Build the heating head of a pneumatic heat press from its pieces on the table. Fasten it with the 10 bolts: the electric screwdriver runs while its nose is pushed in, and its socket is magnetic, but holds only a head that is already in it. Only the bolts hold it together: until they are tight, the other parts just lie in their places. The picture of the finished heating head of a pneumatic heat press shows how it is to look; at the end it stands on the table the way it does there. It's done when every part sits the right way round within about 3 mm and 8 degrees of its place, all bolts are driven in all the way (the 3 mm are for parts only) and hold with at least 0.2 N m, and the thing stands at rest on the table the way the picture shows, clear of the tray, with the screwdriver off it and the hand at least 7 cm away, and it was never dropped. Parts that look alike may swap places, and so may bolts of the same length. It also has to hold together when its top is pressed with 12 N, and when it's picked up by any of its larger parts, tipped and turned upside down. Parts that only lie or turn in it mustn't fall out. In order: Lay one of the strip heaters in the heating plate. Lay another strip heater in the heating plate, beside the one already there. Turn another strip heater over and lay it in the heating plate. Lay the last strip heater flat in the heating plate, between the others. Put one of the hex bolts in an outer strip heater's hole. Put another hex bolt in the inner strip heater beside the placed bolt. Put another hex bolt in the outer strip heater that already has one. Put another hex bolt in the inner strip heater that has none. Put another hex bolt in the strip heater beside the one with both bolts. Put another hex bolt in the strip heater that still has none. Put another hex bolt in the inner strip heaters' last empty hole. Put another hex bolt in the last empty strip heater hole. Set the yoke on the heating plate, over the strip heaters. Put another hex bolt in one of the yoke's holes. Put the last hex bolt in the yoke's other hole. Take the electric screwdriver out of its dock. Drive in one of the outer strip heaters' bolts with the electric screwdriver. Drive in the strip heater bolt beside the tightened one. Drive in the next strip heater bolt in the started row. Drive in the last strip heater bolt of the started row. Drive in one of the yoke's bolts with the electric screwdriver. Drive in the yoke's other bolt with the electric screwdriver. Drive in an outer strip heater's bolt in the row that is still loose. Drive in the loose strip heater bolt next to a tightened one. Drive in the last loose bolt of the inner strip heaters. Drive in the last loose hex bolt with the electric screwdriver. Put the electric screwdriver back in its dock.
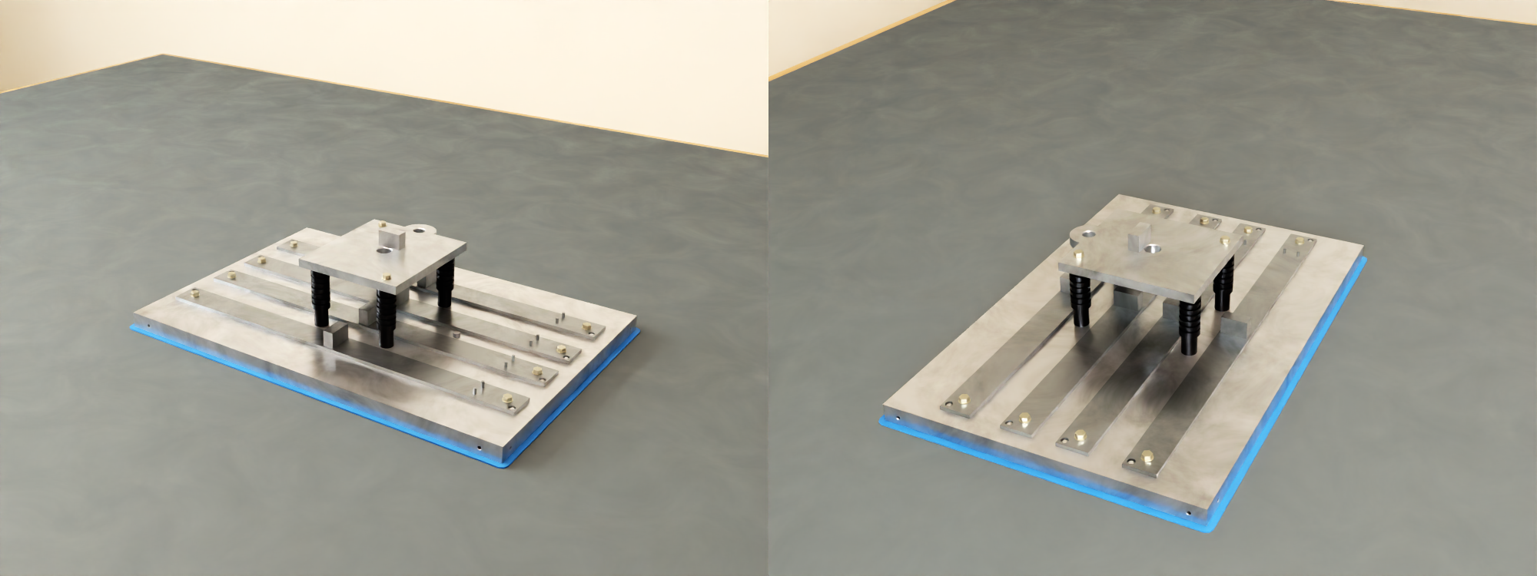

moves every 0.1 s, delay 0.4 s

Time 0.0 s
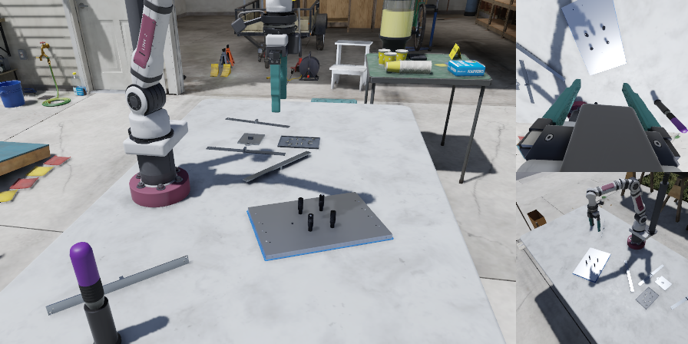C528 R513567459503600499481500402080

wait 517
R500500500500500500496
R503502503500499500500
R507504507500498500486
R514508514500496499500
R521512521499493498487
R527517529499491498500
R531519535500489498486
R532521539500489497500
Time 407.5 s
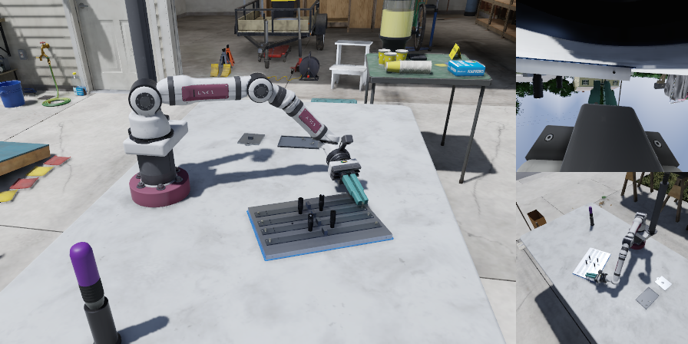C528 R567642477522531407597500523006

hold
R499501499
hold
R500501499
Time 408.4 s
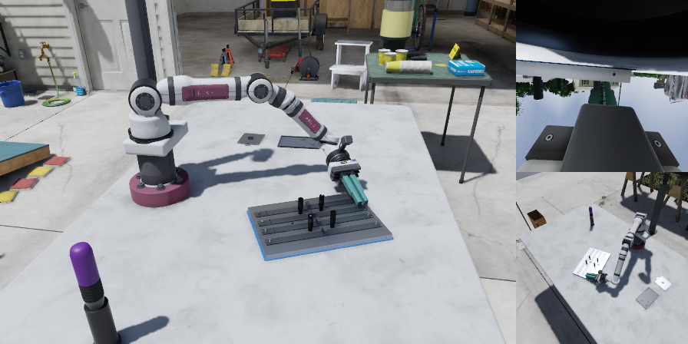C528 R567642477522531407597500523006

hold
R500501499
hold
R500501500
hold
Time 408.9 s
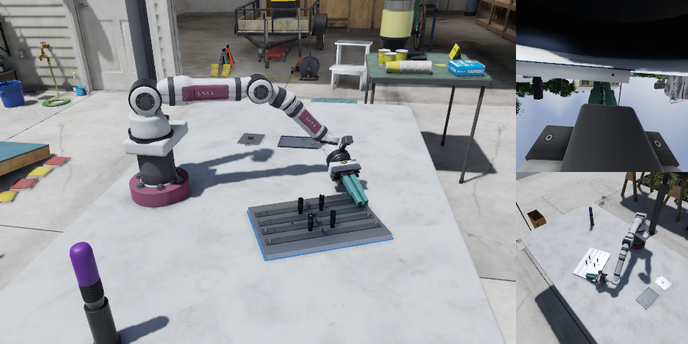C528 R567642477522531407597500523006

hold
hold
hold
hold
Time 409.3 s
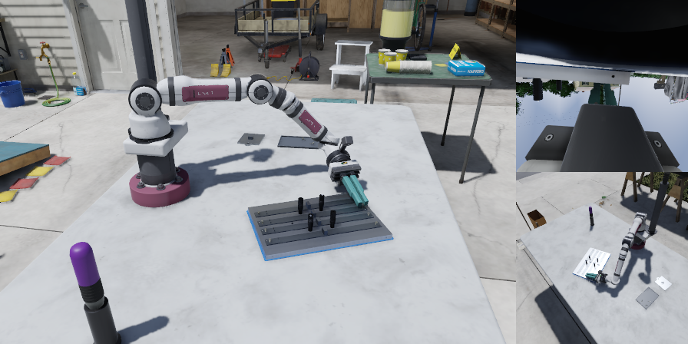C528 R567642477522531407597500523006

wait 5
R499501500
R499502500
hold
R499501501500501500515
R499501501500501500508
hold
hold
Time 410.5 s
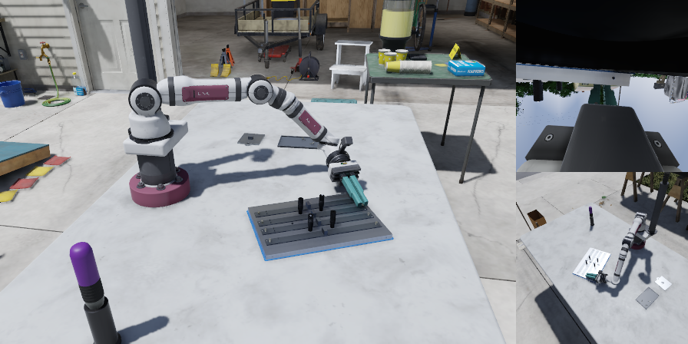C528 R567643477522531407597500523006

hold
hold
hold
hold
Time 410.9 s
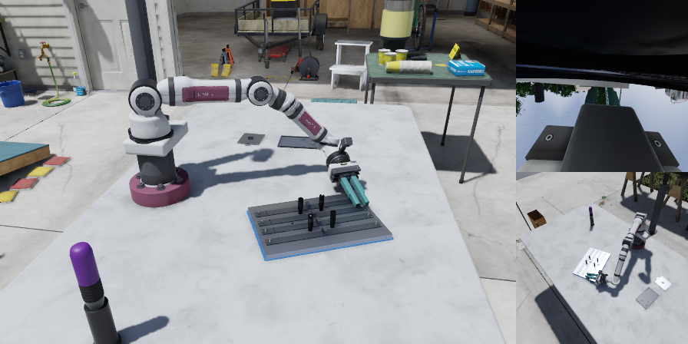C528 R567643477521531407597500522014

hold
hold
hold
hold
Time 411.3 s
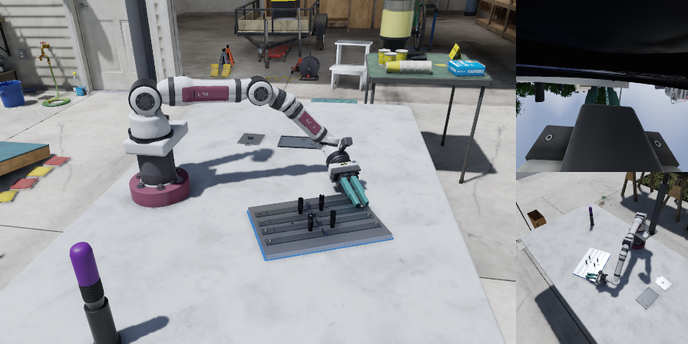C528 R567643477521531407597500522014

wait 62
R501497500
R501493502501500499500
R502490506503500496500
R503489512506500491500
R505489522511502485500
R507490531515503480500
R508492537518505477500
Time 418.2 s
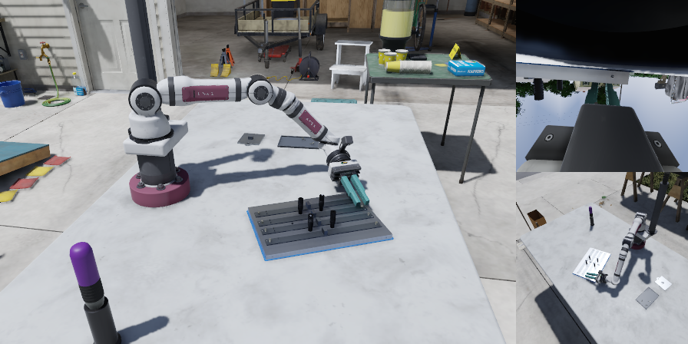C528 R567642477521531407597500522014

R507495540520506476500
R506496542522508476500
R504497543523509476500
R503497544524511478500
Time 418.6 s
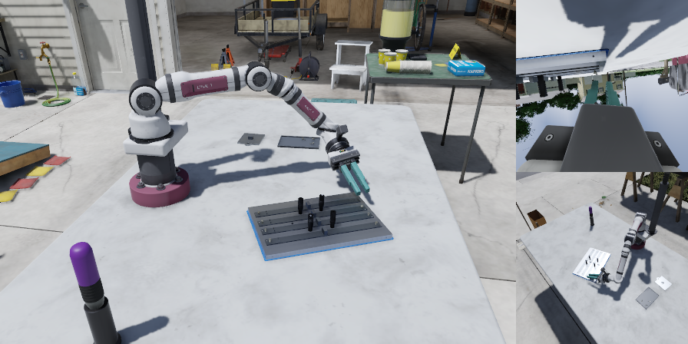C528 R569637486527539412595477519014

R501497545524512479500
R500497546525513480500
R499498547525515482500
R497498547526516484500
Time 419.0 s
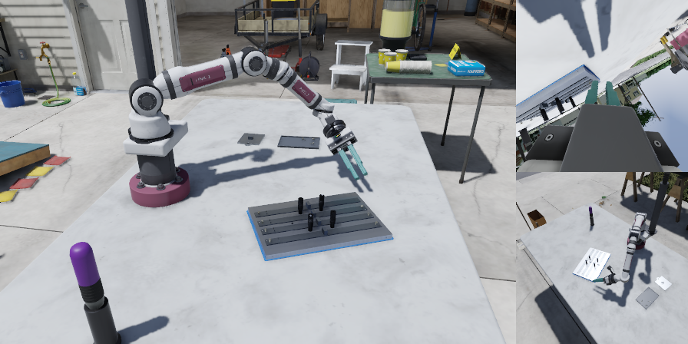C528 R572634501534552422584446500014

R496498547526518486500
R494499548526519488500
R493501548525521489500
R491502548525522491500
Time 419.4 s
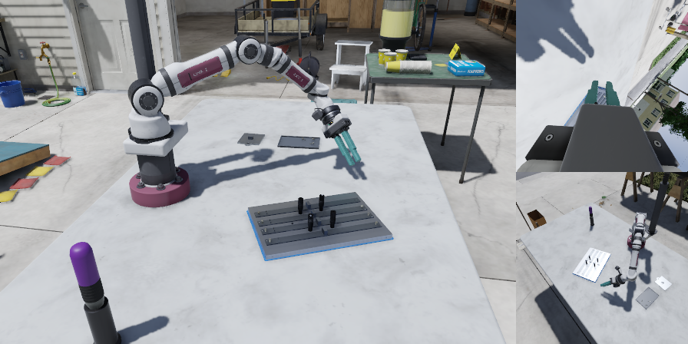C528 R572631522539568438558429460014

R488502548524523493500
R485502548524524495500
R483504548523525497500
R480504548522526500500
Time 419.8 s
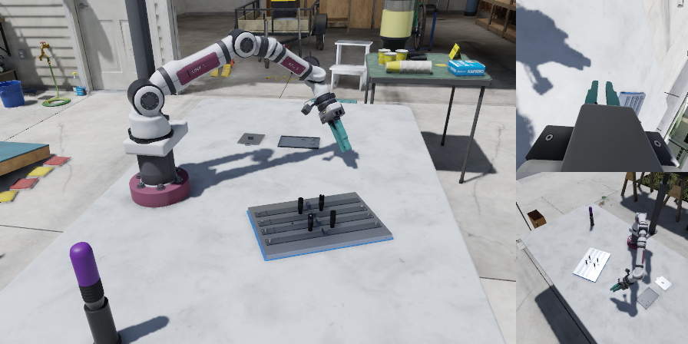C528 R569630541539580454529442424014

R478504549521528502500
R477505548519529503500
R476506547517529505500
R475508545516529507500
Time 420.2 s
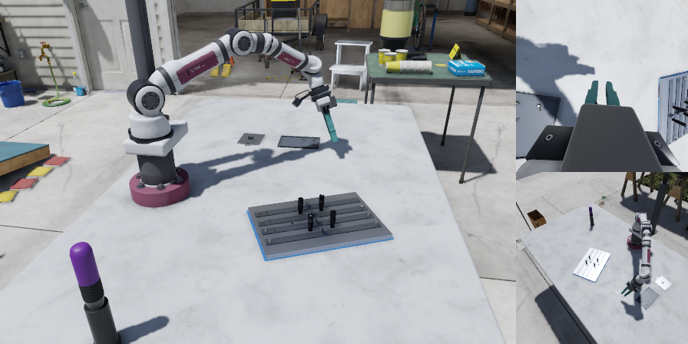C528 R563631559532590470495470405014

R474509543514529508500
R476511537511525508500
R479513531508520508500
R487513521505514506500
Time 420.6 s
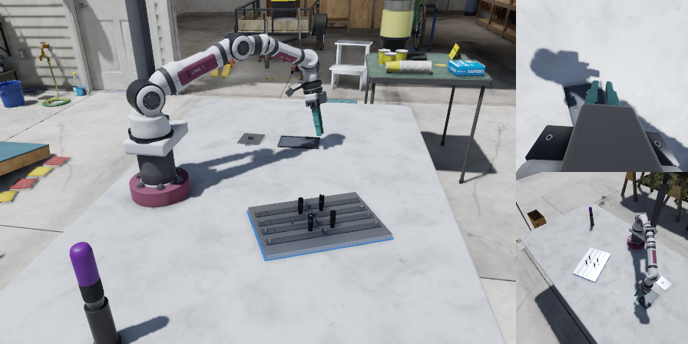C528 R552633578520597484456494410014

R493513511503508503500
R497510505502503501500
R499507502
hold
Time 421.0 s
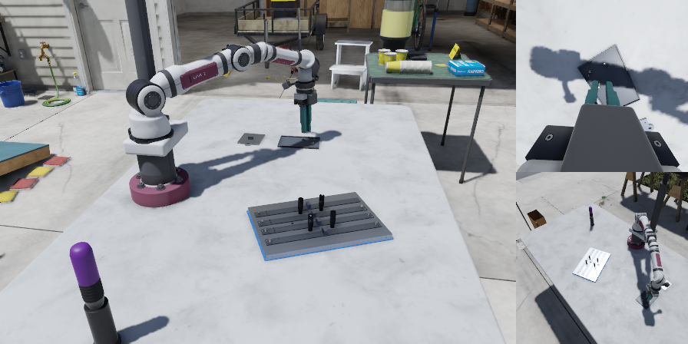C528 R541637593505600495427500432014

hold
hold
hold
hold
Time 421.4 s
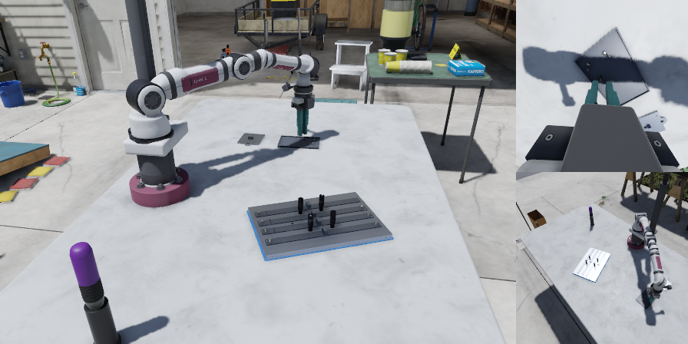C528 R539641596502600497422500437014

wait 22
R500501500500500500486
R501502500
R501502500
R500502500
R500502500
R500502500500499500500
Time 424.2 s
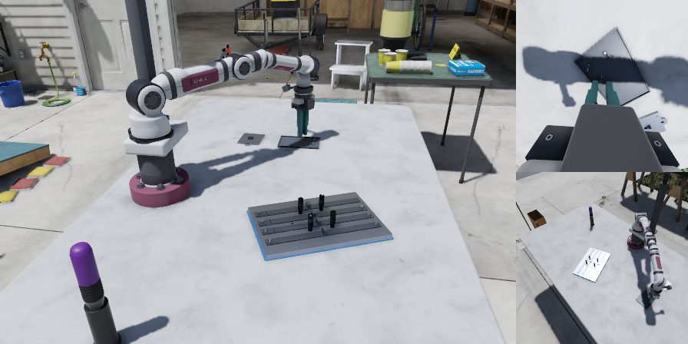C528 R539642596502600498422500437010

R500502500
R500503500
R500504500
R500503500
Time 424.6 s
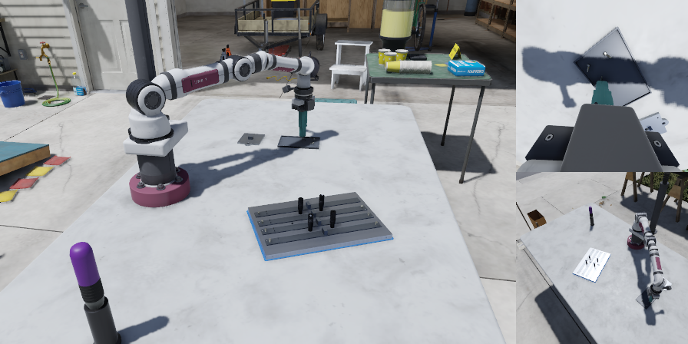C528 R539643596502600498422500437000

R500502499500501500500
R499502497500502500500
R499502494500503500500
R499501493500504500500
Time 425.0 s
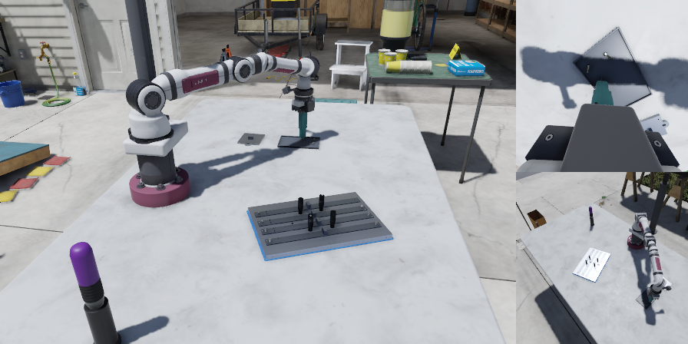C528 R539644596502600498423500437000

R499502493500504500500
R498502493500504500500
R498501494500504501500
R499498497
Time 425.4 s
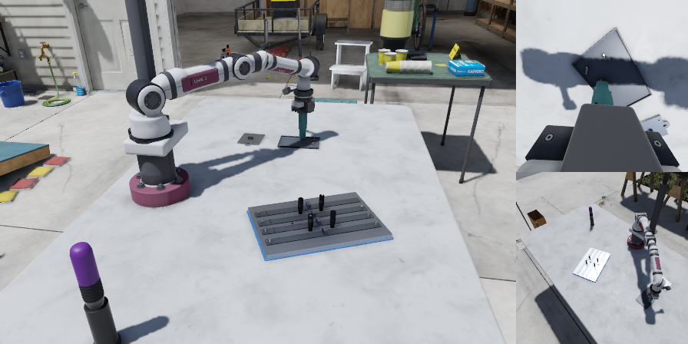C528 R539644595502600498421500438000

R500497499499500499514
R501496501497498498500
R501496502496496497500
R500497503495496497500
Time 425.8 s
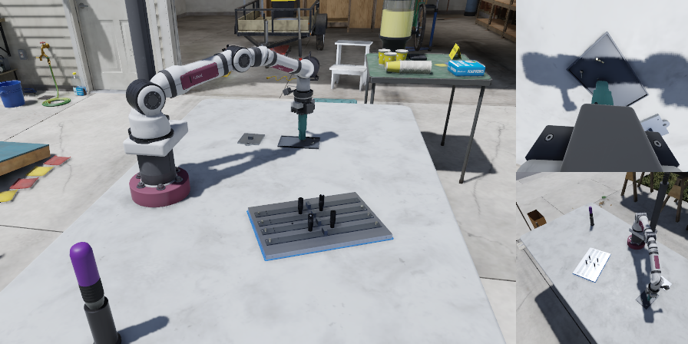C528 R538644593502600498418500443000

R500497503495496497500
R501497503495496497500
R502498502496497497500
hold
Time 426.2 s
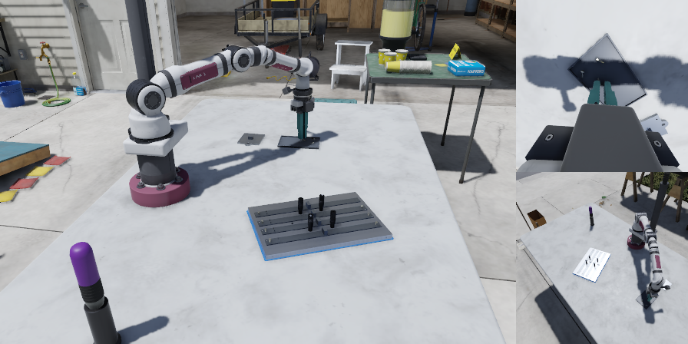C528 R538643593504600495419500441014

hold
hold
hold
hold
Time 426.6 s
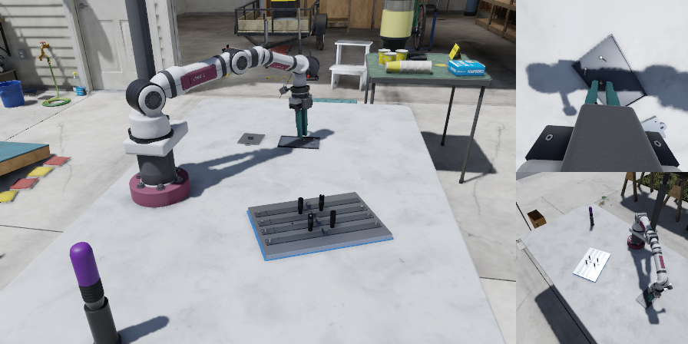C528 R539641594509599488422499437014

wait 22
R500500500500499500503
R499502501500494500500
R498504502500489500500
R498504501500486500500
R499504501500487500495
R499505500
R500505500500498500500
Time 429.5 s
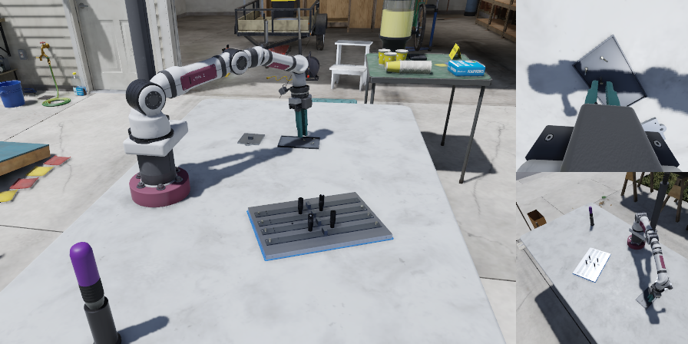C528 R539642594510599488425500434014

R500504500500500500506
R500503500
R500502500
R500502500
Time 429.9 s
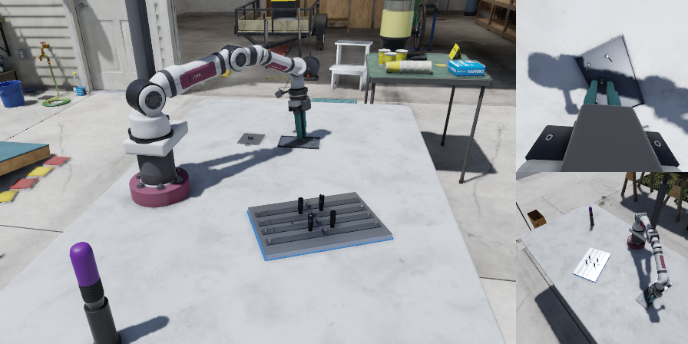C528 R539644595511599490436500423016

R500502500
hold
hold
R500501500500500500488
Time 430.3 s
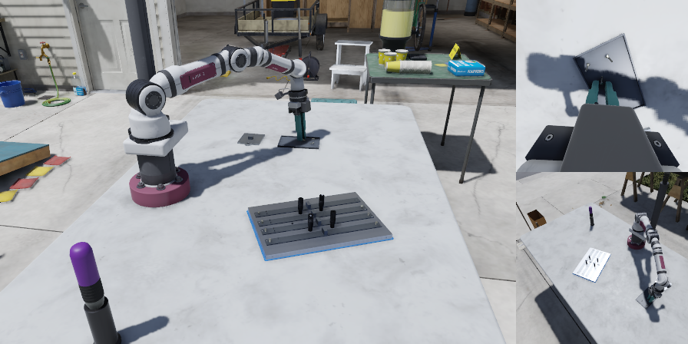C528 R539645595511599490436500423012

hold
hold
hold
hold
hold
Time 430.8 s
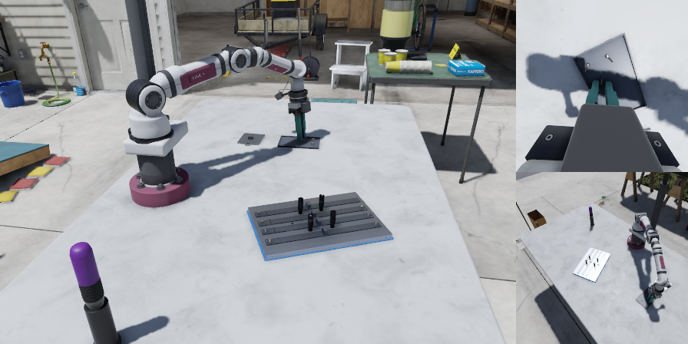C528 R539645595511599490436500423007

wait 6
R500498500
R501493499500498500500
R505488493498494499500
R509486485495490498500
R515485475492484496500
R521486467489478495500
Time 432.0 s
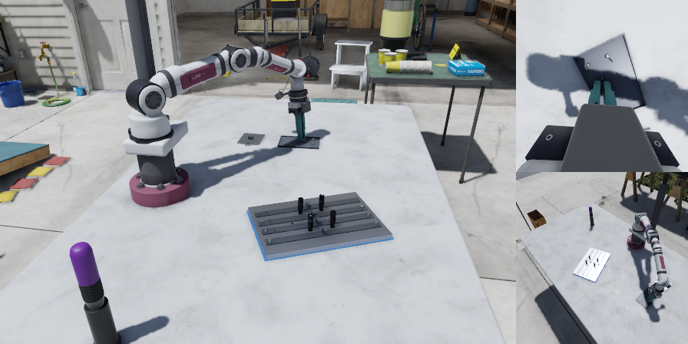C528 R539645595511599490436500423006

R523487460485474496500
R524489455482472497500
R523490454480471499500
R523490453479472500500
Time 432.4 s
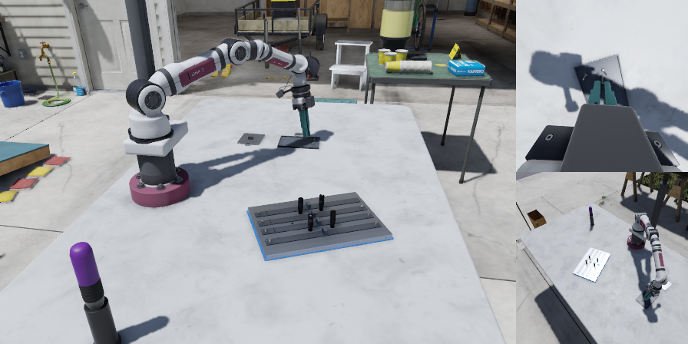C528 R544639587518597485452496412006

R521492452478473502500
R519493451477475504500
R515495452476476506500
R513496452475477508500
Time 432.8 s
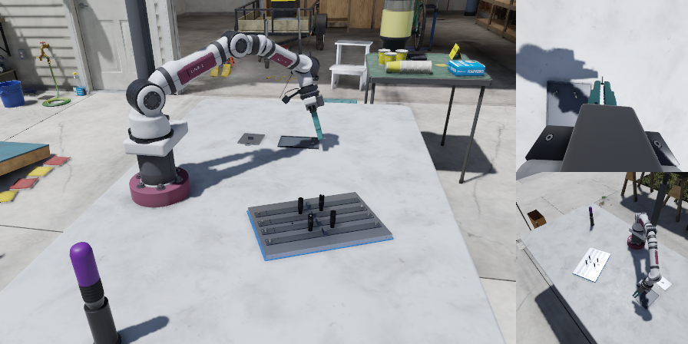C528 R555634570530591472490474404006

R512496452475478510500
R511496453474479512500
R508497453474481514500
R506498453474483516500
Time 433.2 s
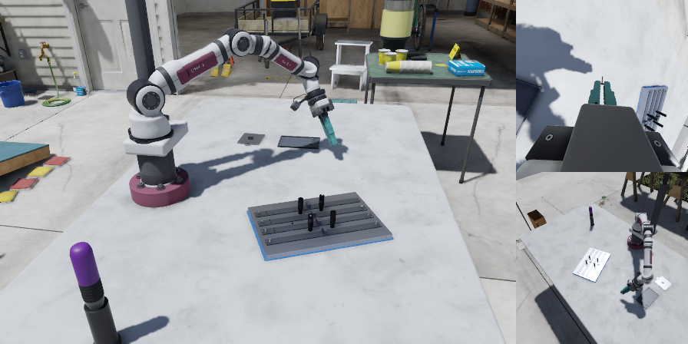C528 R563631552538582457526446420006

R504499453474484517500
R501500454475485519500
R499501454475487521500
R498501455475488522500
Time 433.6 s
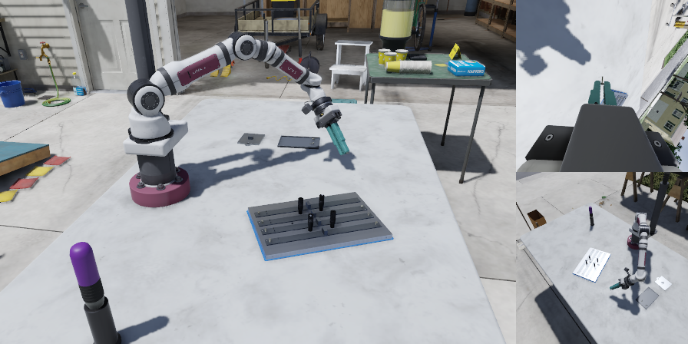C528 R568630533539570441556431455006

R497501456476490523500
R496502457477492524500
R495503458478493525500
R494503459480494525500
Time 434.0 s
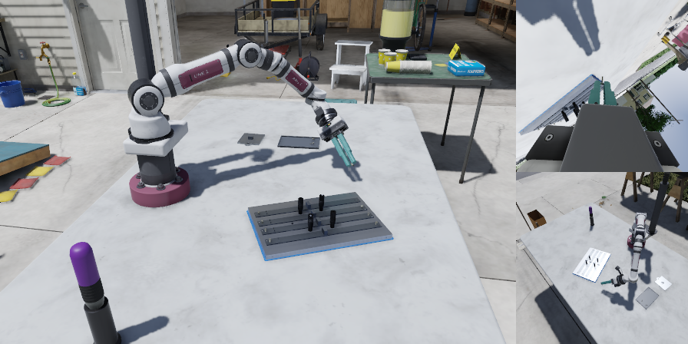C528 R568632515535557426580441493006

R496505466483496522500
R497508474486498517500
R497509483491498511500
R498509491495499506500
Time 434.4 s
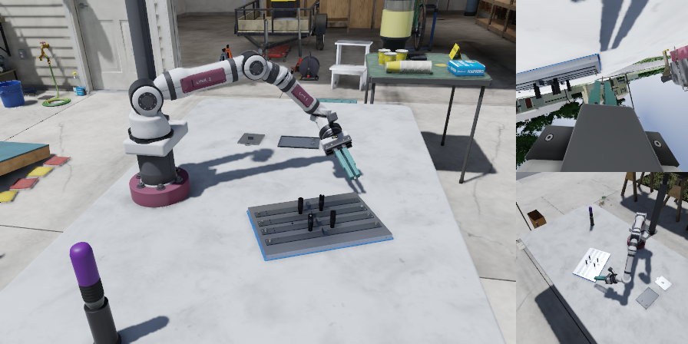C528 R567634497527542413595474518006

R499507497
R500505499
hold
R500501500
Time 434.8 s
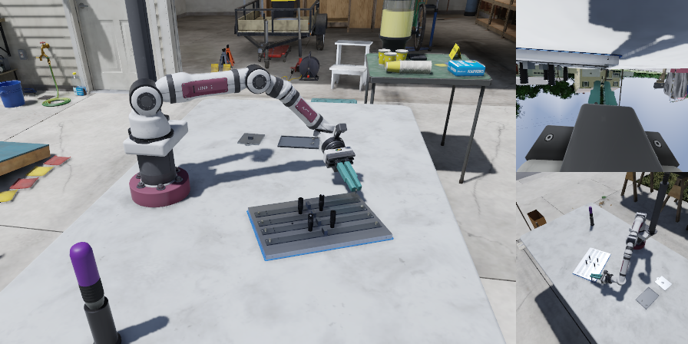C528 R565638487522532408597499523006

hold
hold
hold
hold
hold
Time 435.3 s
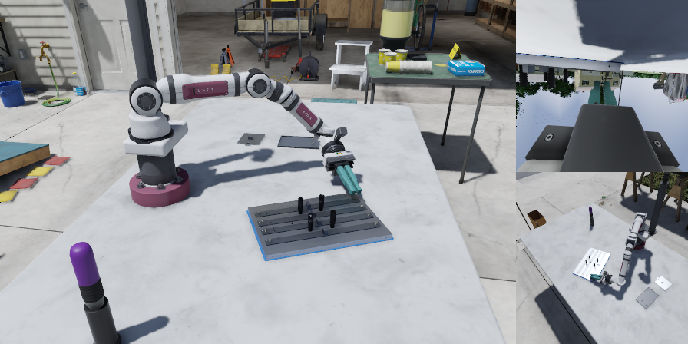C528 R565640487522531407597500523006

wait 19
R500502500
R500504500500500499500
R500504500
R500503500
R500502500
hold
R500501500
hold
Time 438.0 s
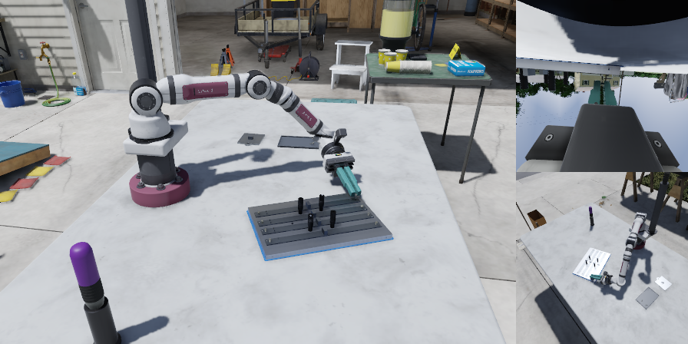C528 R565641487522531407597499523006

hold
R500501501
hold
R500501500
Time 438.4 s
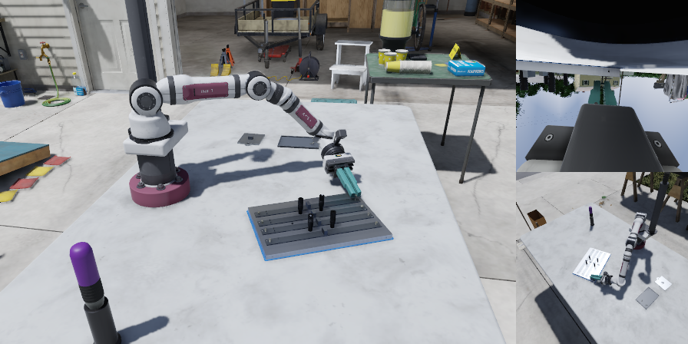C528 R565641487522531407597499523006

R499501499
hold
hold
R500501500
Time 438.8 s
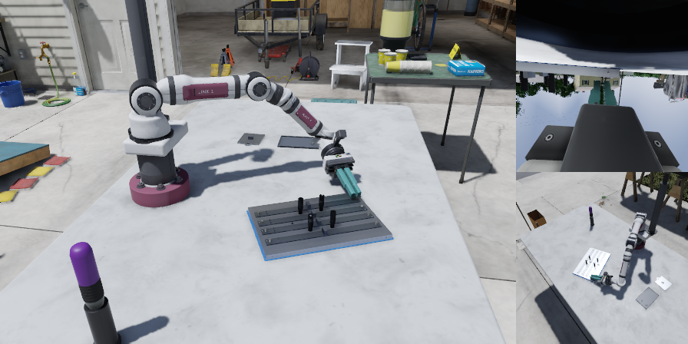C528 R565642487522531407597499523006

hold
R500501501
R500500500
hold
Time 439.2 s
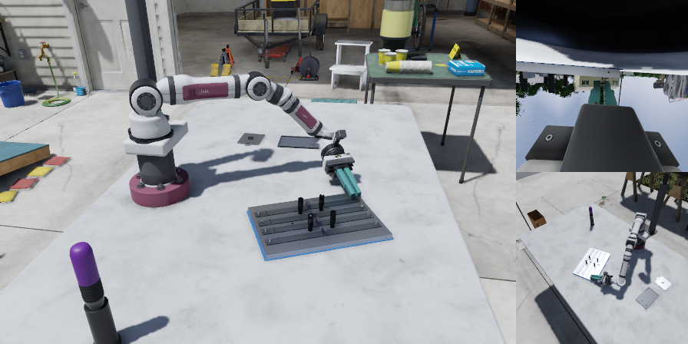C528 R565642487522531408597499523006

R500500499
hold
hold
R500501500
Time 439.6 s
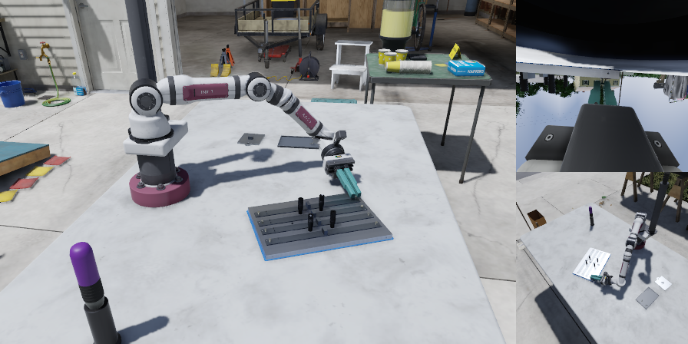C528 R565642487522531407597499523006

hold
hold
hold
hold
hold
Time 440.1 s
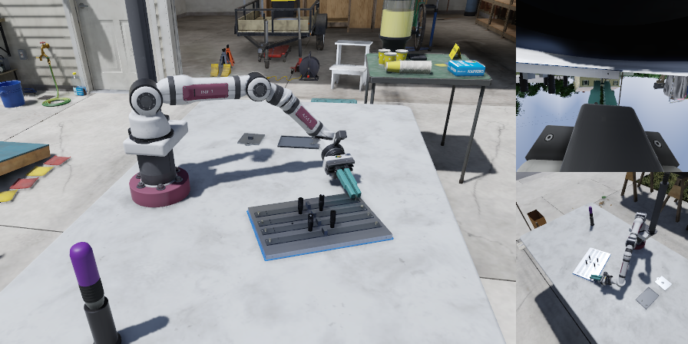C528 R565642487522531408597499523006

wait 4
R500501500
hold
R500502500
R500502500500500500514
R500501500500500500508
hold
hold
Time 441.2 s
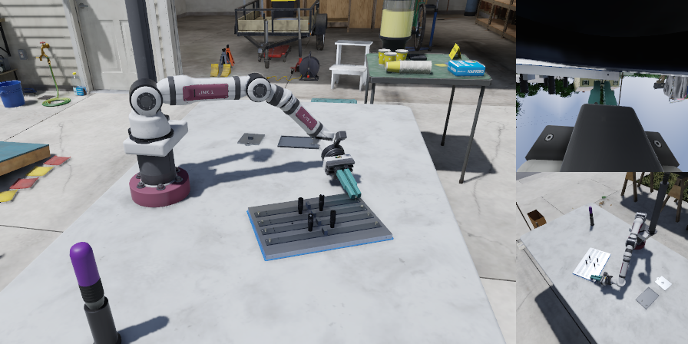C528 R565643487522531407597499523006

hold
hold
hold
hold
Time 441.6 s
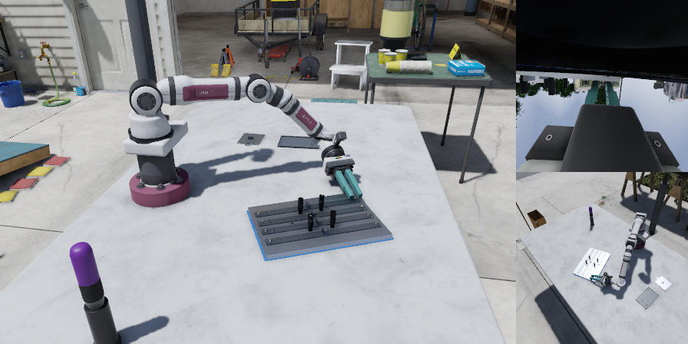C528 R565643487522531407597499523014

hold
hold
hold
hold
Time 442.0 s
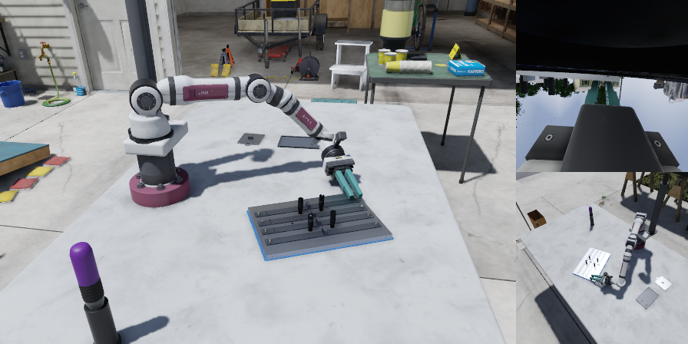C528 R565643487522531407597499523014

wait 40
R501497500
R501493502501500499505
R500489509504500495500
R499487519507500491511
R498488530511500486500
R497489540516501482503
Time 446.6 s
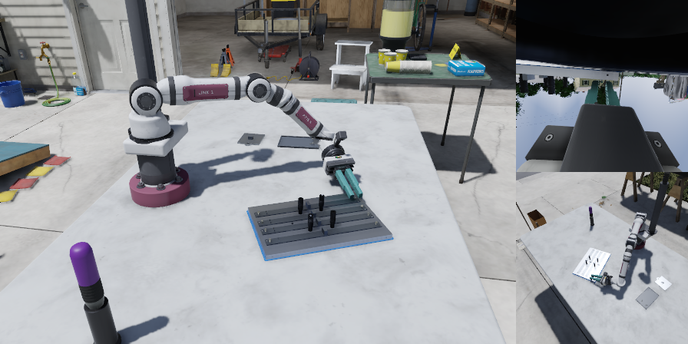C528 R565643487522531407597499523014

R496491548520502479500
R494494553522504478500
R491497555523505479500
R488498555524506480500
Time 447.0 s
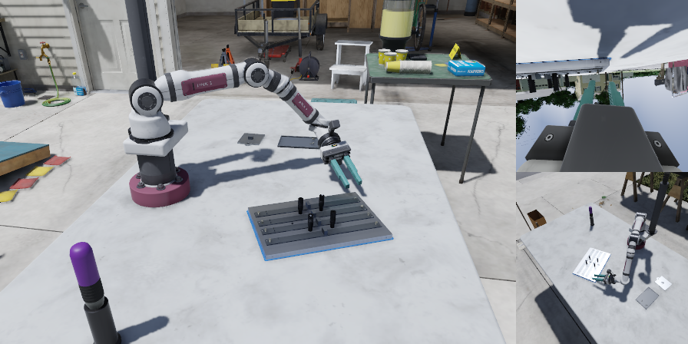C528 R565637496528539412596481522028

R486498555525508482500
R484498555526510484500
R482498553527511486500
R479499552527512487500
